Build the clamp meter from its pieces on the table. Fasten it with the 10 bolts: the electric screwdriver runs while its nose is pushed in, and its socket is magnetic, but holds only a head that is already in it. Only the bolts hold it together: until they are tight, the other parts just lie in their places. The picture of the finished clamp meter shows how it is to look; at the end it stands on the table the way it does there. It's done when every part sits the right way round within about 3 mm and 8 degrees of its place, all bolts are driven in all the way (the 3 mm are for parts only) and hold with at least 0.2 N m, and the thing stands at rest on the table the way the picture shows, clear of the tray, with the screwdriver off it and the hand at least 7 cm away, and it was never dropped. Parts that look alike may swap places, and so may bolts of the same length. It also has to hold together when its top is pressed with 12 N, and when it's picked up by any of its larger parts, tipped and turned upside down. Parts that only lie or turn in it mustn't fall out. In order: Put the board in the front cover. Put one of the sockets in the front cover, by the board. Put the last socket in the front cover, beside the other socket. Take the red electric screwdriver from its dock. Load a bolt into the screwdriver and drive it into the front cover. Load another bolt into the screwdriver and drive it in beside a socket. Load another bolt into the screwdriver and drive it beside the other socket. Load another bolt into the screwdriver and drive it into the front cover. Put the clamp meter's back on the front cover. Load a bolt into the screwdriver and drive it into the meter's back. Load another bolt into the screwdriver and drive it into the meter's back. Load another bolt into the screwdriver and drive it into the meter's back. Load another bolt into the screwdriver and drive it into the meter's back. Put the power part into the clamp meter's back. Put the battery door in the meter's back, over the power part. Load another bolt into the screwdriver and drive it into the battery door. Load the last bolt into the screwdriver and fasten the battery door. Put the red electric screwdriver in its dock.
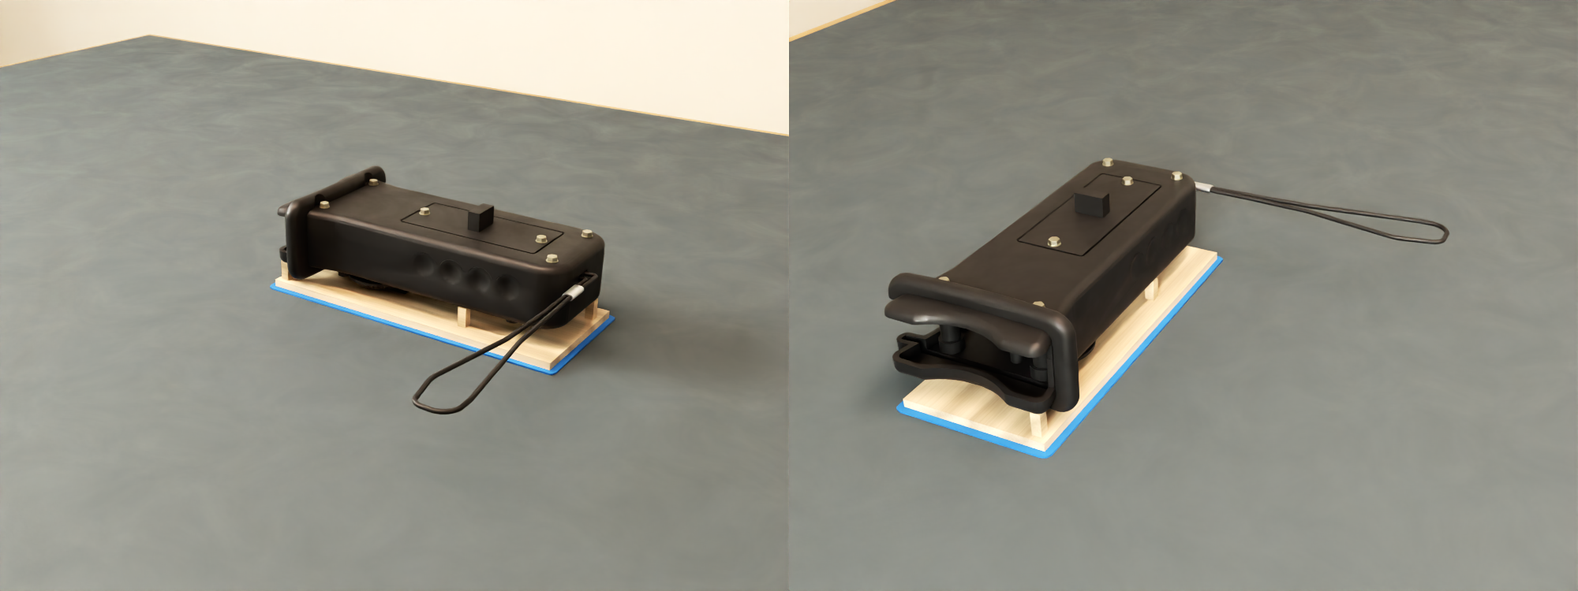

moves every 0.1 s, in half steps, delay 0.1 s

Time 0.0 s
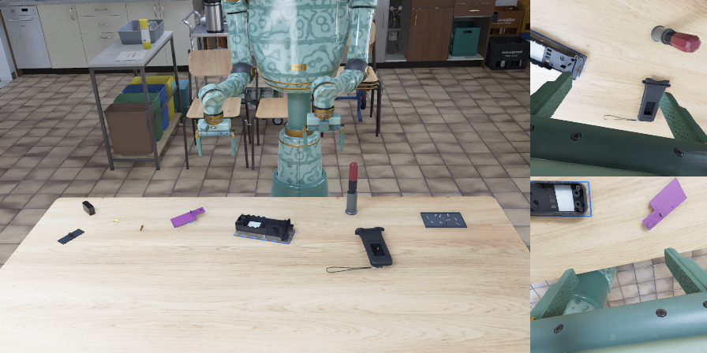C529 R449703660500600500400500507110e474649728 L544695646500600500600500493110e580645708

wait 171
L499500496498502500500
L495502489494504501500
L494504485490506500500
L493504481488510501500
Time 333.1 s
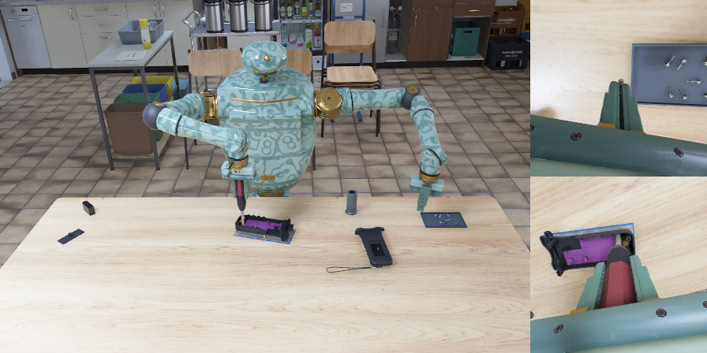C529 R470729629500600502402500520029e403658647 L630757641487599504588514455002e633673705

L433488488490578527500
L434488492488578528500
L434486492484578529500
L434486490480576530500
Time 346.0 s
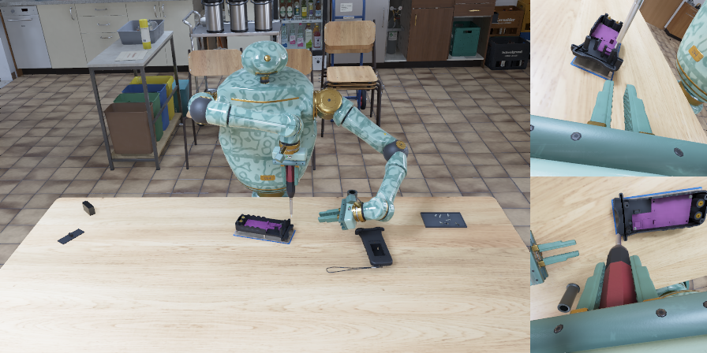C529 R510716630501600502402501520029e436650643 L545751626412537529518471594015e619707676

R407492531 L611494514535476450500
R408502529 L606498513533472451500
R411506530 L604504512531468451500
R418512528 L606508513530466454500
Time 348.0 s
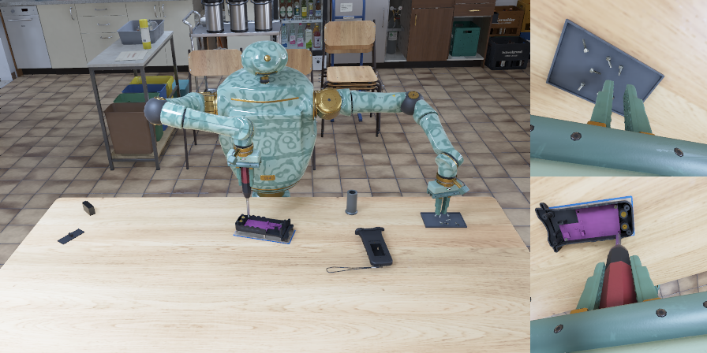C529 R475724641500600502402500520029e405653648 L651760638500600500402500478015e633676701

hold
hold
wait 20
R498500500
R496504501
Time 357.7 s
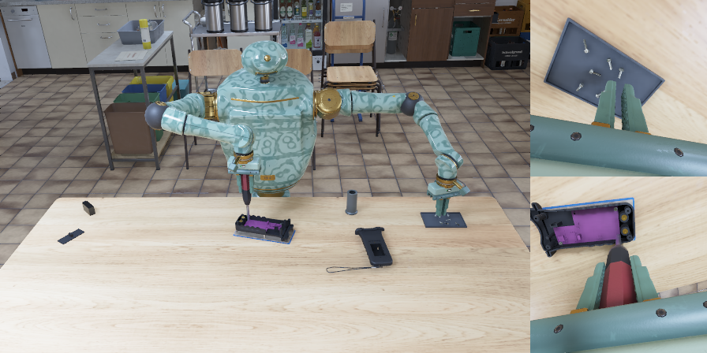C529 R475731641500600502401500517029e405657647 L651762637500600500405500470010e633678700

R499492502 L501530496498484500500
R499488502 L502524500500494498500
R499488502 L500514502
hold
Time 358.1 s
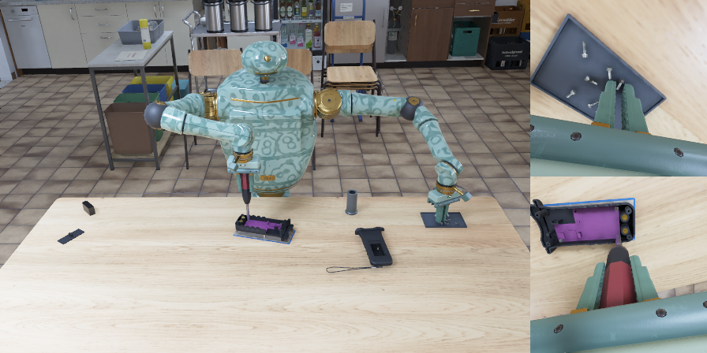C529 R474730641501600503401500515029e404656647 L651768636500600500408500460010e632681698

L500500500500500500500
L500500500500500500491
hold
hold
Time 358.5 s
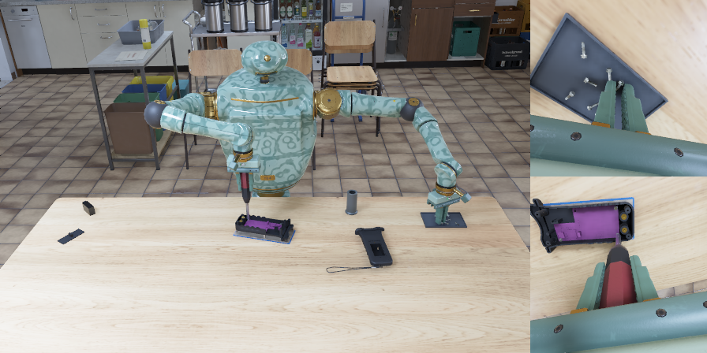C529 R474729641501600503401500515029e404656647 L651769636500600500408500460002e632681698

hold
hold
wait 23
L500494502
L500488502
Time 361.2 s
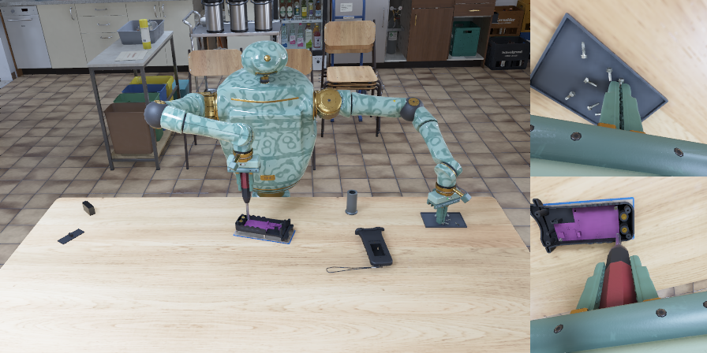C529 R474729641501600503401500515029e404656647 L651768636500600500408500460002e632680698

L496476501500502502500
L487462499501506504500
L465456498502516510500
L440458500504530517500
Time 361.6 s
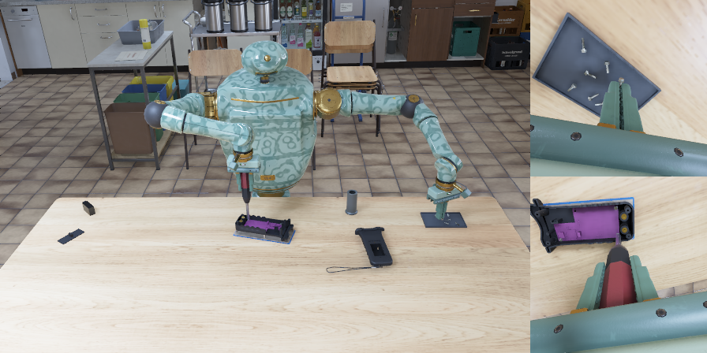C529 R474729641501600503401500515029e404656647 L648761636497600501406497465002e633677700

L415468496504542526500
L398476494502550534500
L388480490499554537500
L386482489497554538500
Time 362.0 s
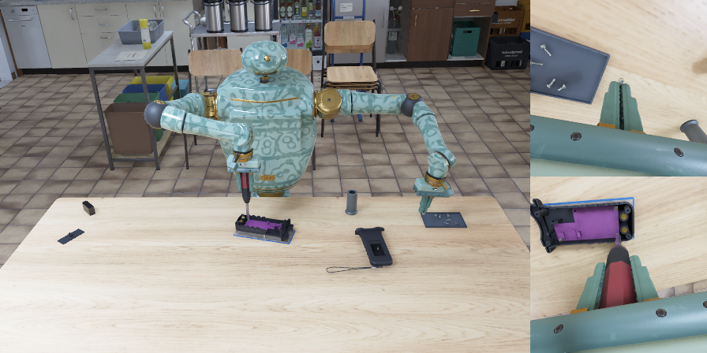C529 R474729641501600503401500515029e404656647 L627755635476597507403476500002e633678699

R500492500 L386484487494554541500
R500486500 L386486489490552542500
R500472500 L385490491486550543500
R498456499498500500500 L383492494484548543500e492524469
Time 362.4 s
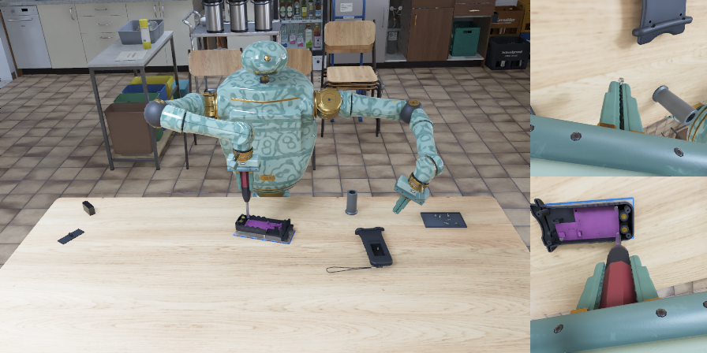C529 R474727641501600503401500515029e404654648 L602752633452587515422451539002e631684694

R503442497 L383492492480548544500
R514434497 L386490487476544543500
R535438491 L388492490474542546500
R558450484 L389492494472540546500
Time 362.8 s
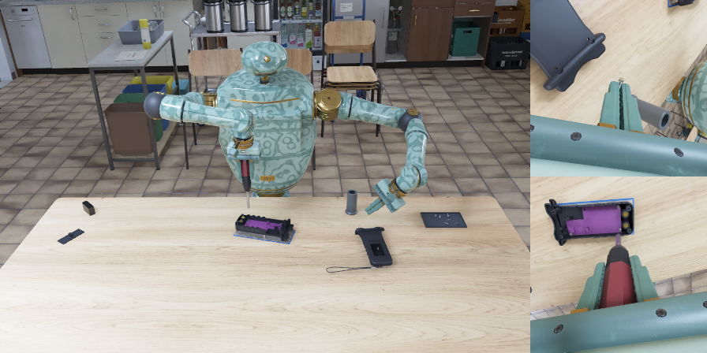C529 R476715640500600502401500515029e405649649 L580751631435573521455440566002e630688688

R580468474 L391496492470536546500
R595484468 L392500489467532549500
R602492471 L390502490465530550500
R604498472 L388502490462526548500
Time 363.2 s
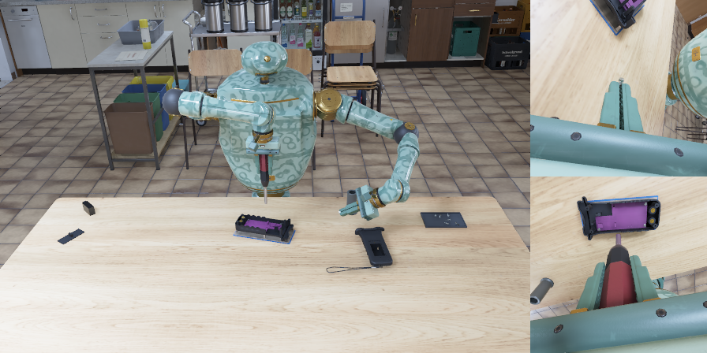C529 R498709633500600503401499515029e427646645 L553751629417549528502453588002e623702678

R599504474 L388504490461522549500
R593510475 L392506487459520551500
R575514479 L404508489462514546500
R552516485 L420508493468508537500
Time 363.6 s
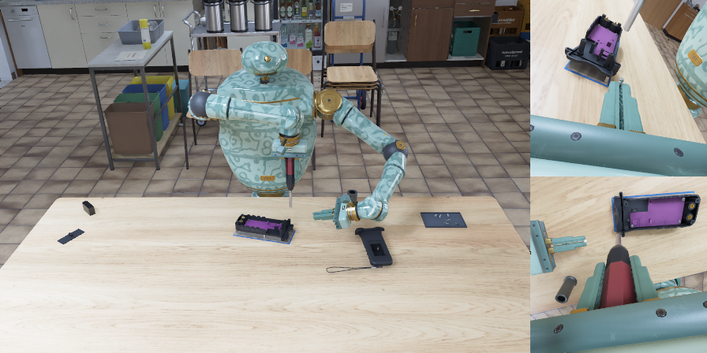C529 R517711628500600503401499515029e448649645 L530752627408525531528485595002e611716671

R531514492 L441504496478506526500
R512508497 L468500496487502514500
R502504500 L487500499495500505500
L496500501499500502500
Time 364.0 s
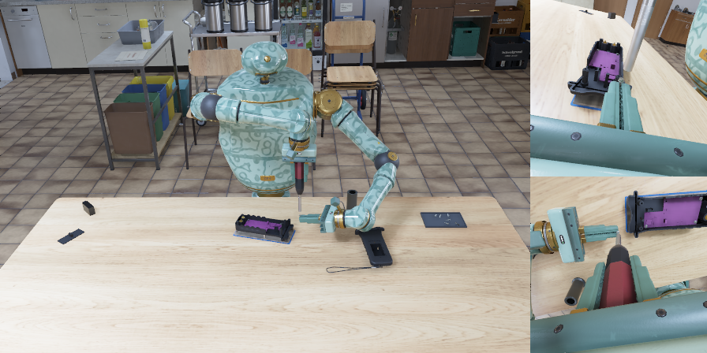C529 R522714626500600502401500515029e452651645 L522753626406516531532500595002e606722670

R498498500
L500498500
hold
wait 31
R500500500
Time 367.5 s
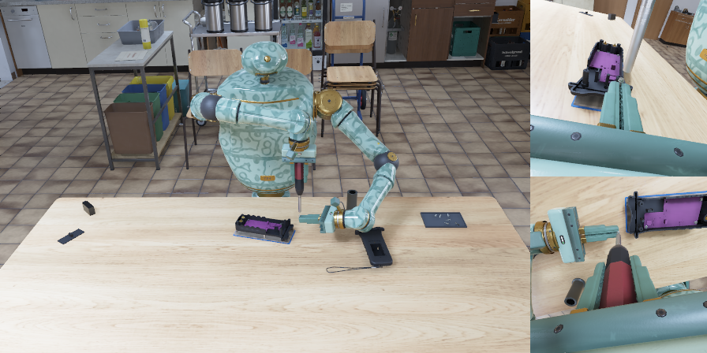C529 R522714626500600502401500515029e452651645 L522753626406516531532501595002e606722669

R500504498
R500508498
R498512499
R498510500
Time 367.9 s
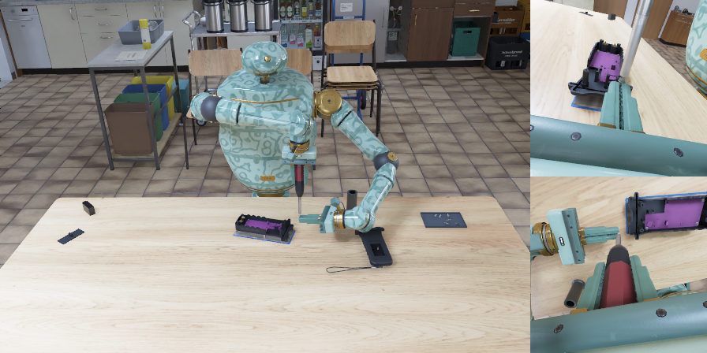C529 R522716625500600502401500515029e452653644 L522753626406516531532501595002e606722669

R498506500
R500504502
R500506502
R500508502
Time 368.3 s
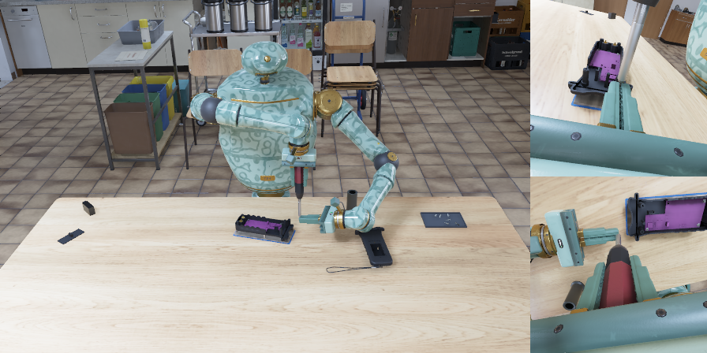C529 R521718625500600502401500515029e452653644 L522753626406516531532501595002e606722669

R500508500
R500508500
R500508500
R500508502
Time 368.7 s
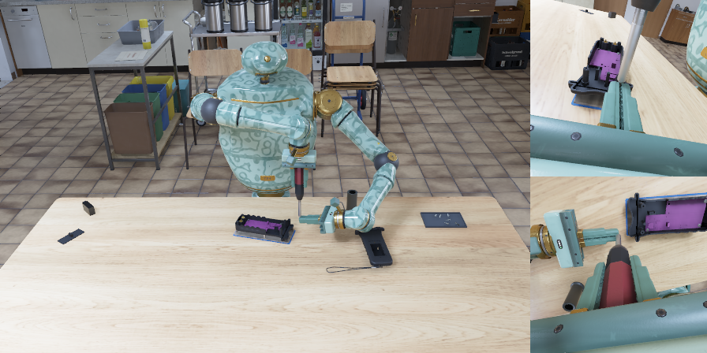C529 R522719625500600503401500515029e452654644 L522753626406517531532501595002e606722669

R500508502
hold
hold
R498502500
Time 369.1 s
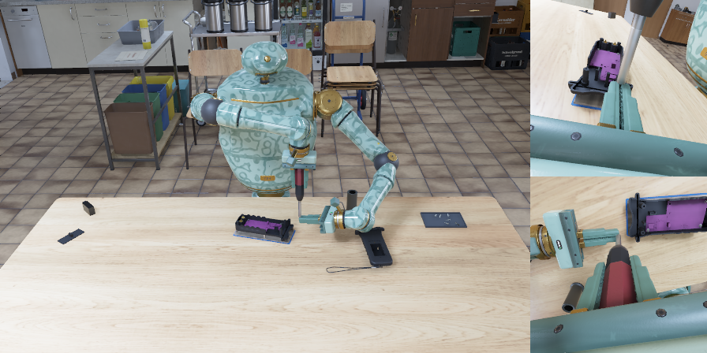C529 R522719625500600503401500514029e452654644 L522753626407517531532501595002e606722669

R500496500
R500496500500500500500
hold
L500496502
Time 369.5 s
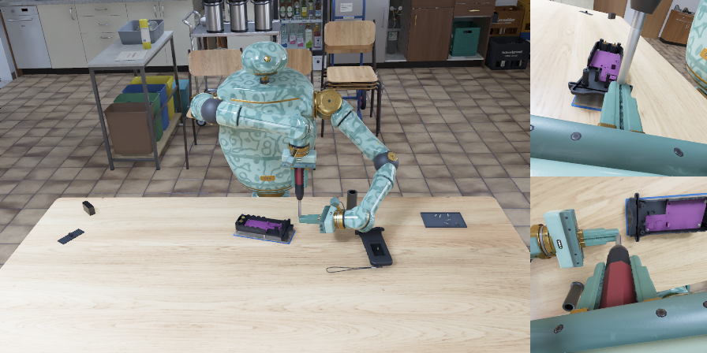C529 R522718625500600503401500514029e453654644 L522753626406516531532501595002e606722669

hold
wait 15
L499498502500500502515
L499498502500500502513
L500496500500500500500
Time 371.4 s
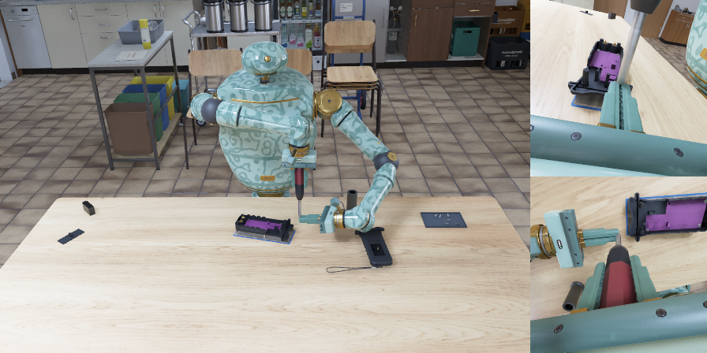C529 R521719625500600502401499514029e453654644 L521753626406516531532501595017e606722669

hold
hold
L504500501
R499494502 L514498499501500498500
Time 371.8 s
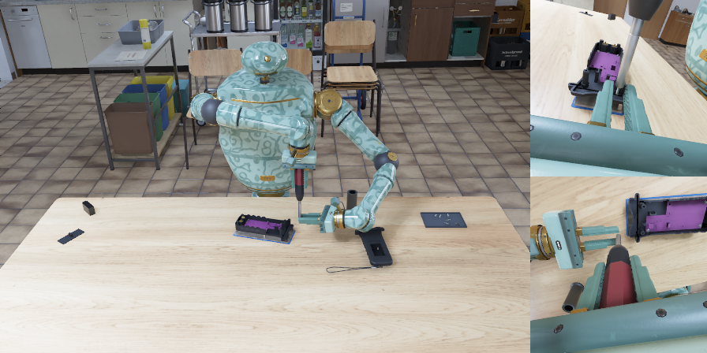C529 R522719625500600503401500514029e452654644 L522752626406516531532501595015e606722669

R494488501 L527496493506498492500
R487476499 L536494489512496483540
R475458498 L546494485521492468540
R456446496 L551492481529488458540
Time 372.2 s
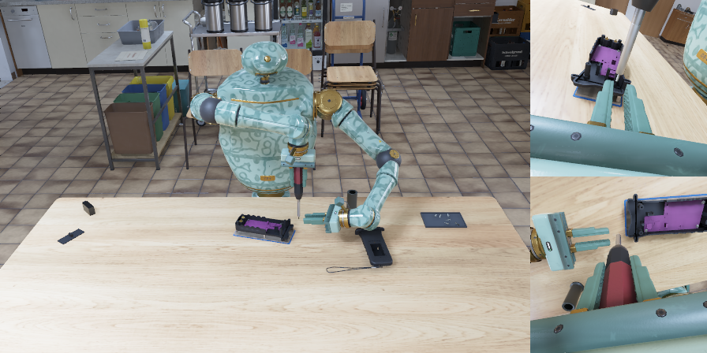C529 R520716625500600503401500514029e449651644 L528752623408523530529491595042e610716669

R435450495 L553494481534484453535
R420464493 L555496480535480448500
R413492490 L552496479532474447500
R413520490 L554496476532470445500
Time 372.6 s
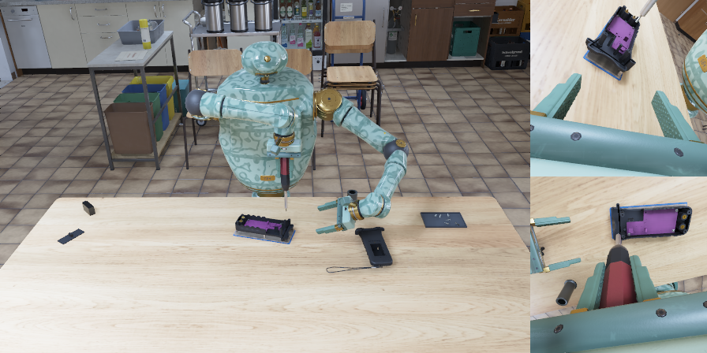C529 R507707624501600502401500514029e438646645 L539751619415546528511463592090e614708668

R426550491 L556500478530466447500
R445566495 L559502479528462448500
R467562500 L563502478524460449500
R484546502 L564502476521458450500
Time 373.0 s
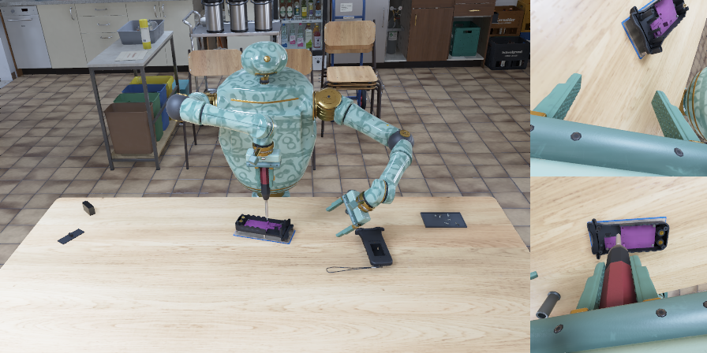C529 R490719622500600502401500514029e422652643 L553751614436574521463447576090e618698667

R495526503 L560502477519454450500
R499512502 L560504477515450451500
L558506477509450452500
L558508477507448455500
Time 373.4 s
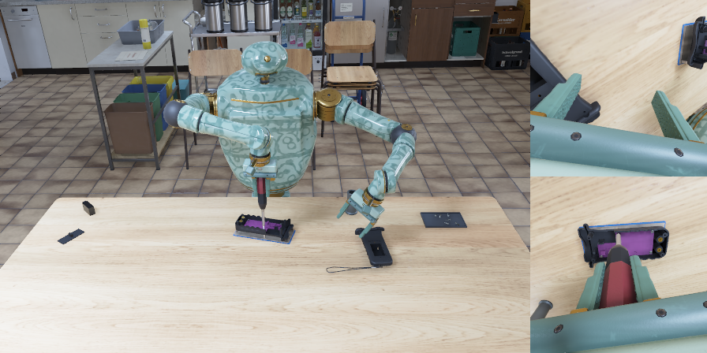C529 R489725622500600502401500514029e422655642 L567752608461591512422460549090e619693666

L560510477504446456500
L559510479498450459500
L551508481496456466500
L540506486495464472500
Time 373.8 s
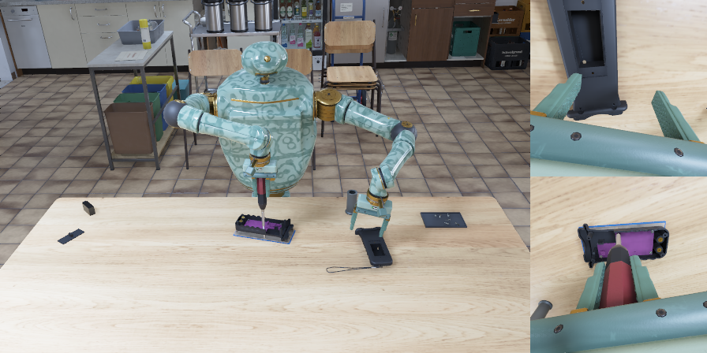C529 R489725622500600502401500514029e422654642 L580754603489599503401488513090e618691665

L523502492496478483500
L510500498498490492500
L504500499499496496500
hold
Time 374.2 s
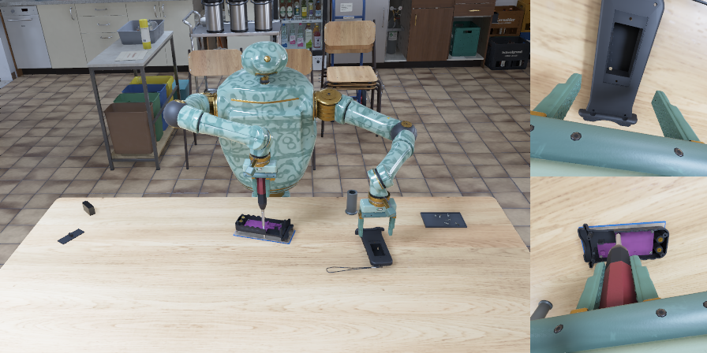C529 R489724622500600502401500514029e422654642 L584754601499600500400499498090e618691664

hold
hold
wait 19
R500500502
R501504504
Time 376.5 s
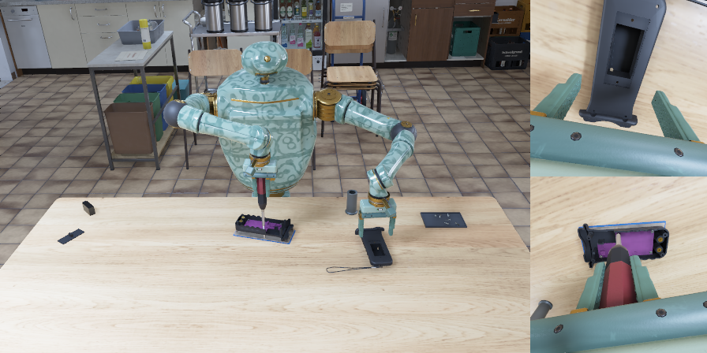C529 R489725622500600502401500514029e422655642 L584755601500600500400500497090e618691664

R499506504
R499504504
R500504502
R500506502
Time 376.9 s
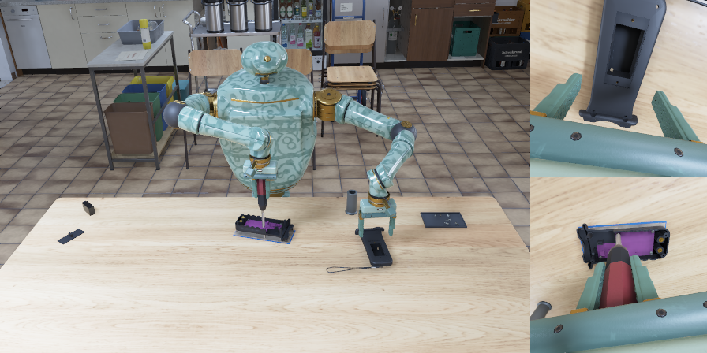C529 R489726622500600502401500514029e422656642 L584755601500600500400500497090e618691664

R500506502
R501504504
R501504504
R500508502
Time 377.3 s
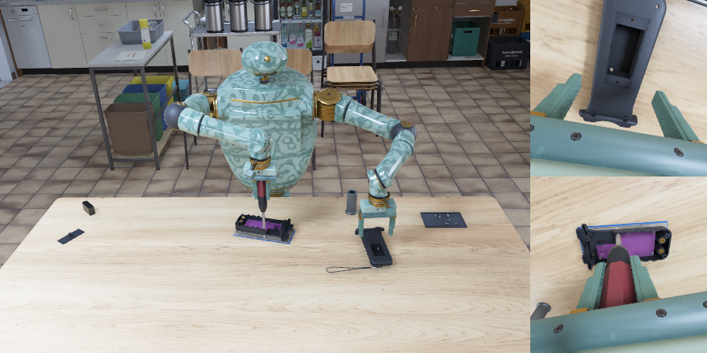C529 R489728623500600502401500514029e422656642 L584755601500600500400500497090e618691664

R500496500
hold
hold
hold
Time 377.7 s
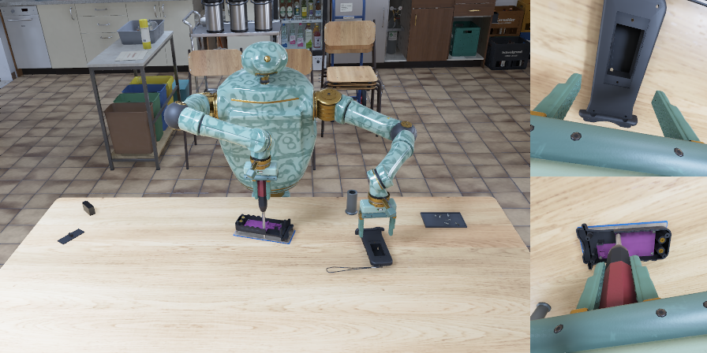C529 R489728622500600503401500514029e422656642 L584755601500600500400500497090e618691664

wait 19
R500498502
R502500501
R504500501
hold
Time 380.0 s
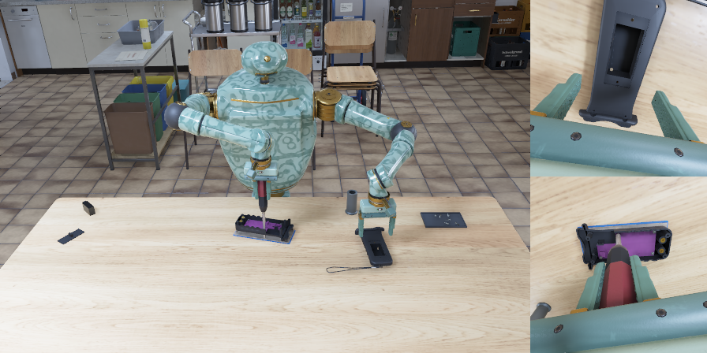C529 R490728622500600502401500514029e422656642 L584755601500600500400500497090e618691664

R500498502
R499496504
hold
R497496505
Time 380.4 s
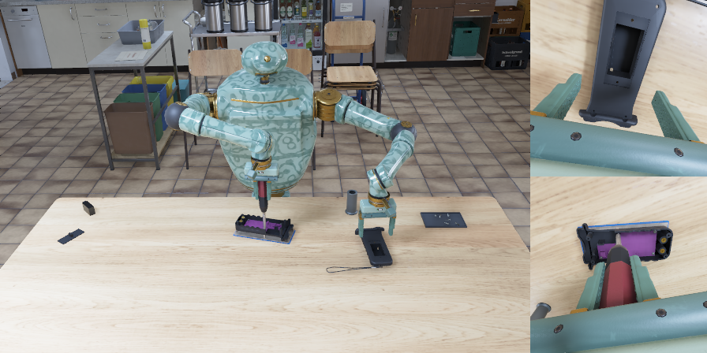C529 R490728623500600502401500514029e422656642 L584755601500600500400500497090e618691664

hold
R498496500
R500496498
R501498498
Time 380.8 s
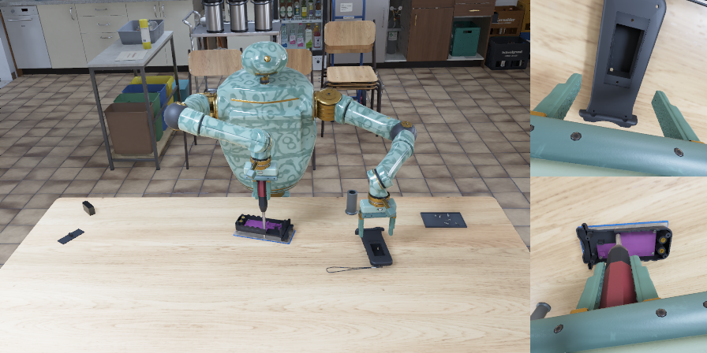C529 R490728622500600502401500514029e422656642 L584755601500600500400500497090e618691664

R502500501
R503500503
hold
R499500502
